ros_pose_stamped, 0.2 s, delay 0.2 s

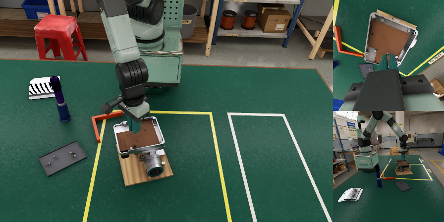R 459 -49 175, 0 1 -100, 70 71 1, 8. Camera 1090 14 869, -72 4 -70, 1 100 5
pose: {position: {x: 0.4594, y: -0.0491, z: 0.1754}, orientation: {x: -0.381, y: -0.925, z: -0.003, w: 0.000}}
gripper: {position: 0.0084}

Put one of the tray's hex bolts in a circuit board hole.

pose: {position: {x: 0.4357, y: -0.0406, z: 0.1742}, orientation: {x: -0.144, y: -0.990, z: -0.003, w: 0.000}}
gripper: {position: 0.0071}
